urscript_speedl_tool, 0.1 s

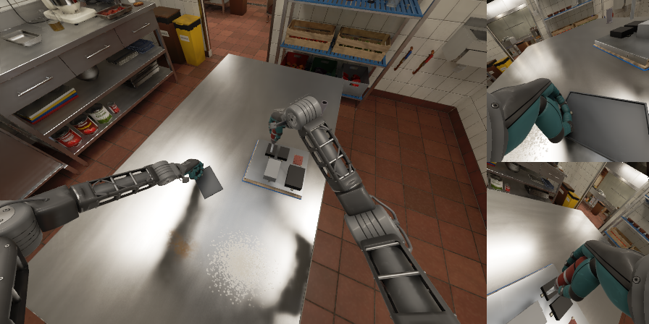R 130 515 453, -1 100 -2, -20 2 98, 27, tips 15 23 124, 23 64 125, 6 66 126, -10 43 56. L -210 718 367, 24 97 -5, -27 2 -96, 0, tips 18 -39 106, 19 -52 108, 7 -44 71, -10 -41 63. Base. Head 0 58. Camera 1478, 0 85 52, 100 0 0

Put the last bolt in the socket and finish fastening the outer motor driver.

speedl(in_tool([0.000, 0.000, 0.000, 0.00, 0.00, 0.00]), a=5) # right
rq_move(225) # right
set_thumb([0.000, 0.000, 0.000]) # right
set_index([0.000, 0.000, 0.000]) # right
set_middle([0.000, 0.000, 0.000]) # right
set_ring([0.000, 0.000, 0.000]) # right
speedl(in_tool([0.009, 0.003, -0.031, 0.00, 0.00, 0.00]), a=5) # left
rq_move(254) # left
set_thumb([0.000, 0.000, 0.000]) # left
set_index([0.000, 0.000, 0.000]) # left
set_middle([0.000, 0.000, 0.000]) # left
set_ring([0.000, 0.000, 0.000]) # left
set_base([0.000, 0.000, 0.00])
set_head([0.00, 0.00])
